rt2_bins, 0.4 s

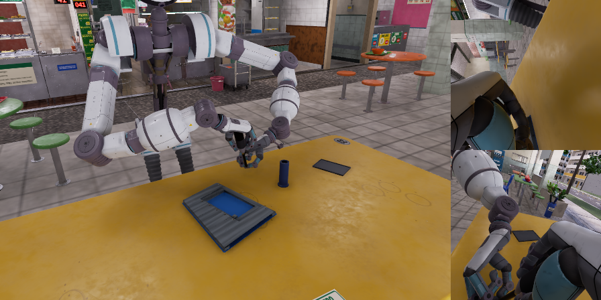R 480 197 933, -22 26 -94, 29 94 20, 23, tips 20 30 153, 32 71 154, 8 74 154. L 456 230 808, 59 -60 -54, 71 71 0, 0, tips 24 -50 132, 28 -67 135, 9 -55 81. Base. Camera 1529 -368 1458, -83 38 -42, 43 90 -3

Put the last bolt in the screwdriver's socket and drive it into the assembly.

0 129 129 128 116 140 87 238 128 128 128 128 128 128 128 128 128 128 128 128 128 128 128 255 128 128 128 128 128 128 128 128 128 128 128 128
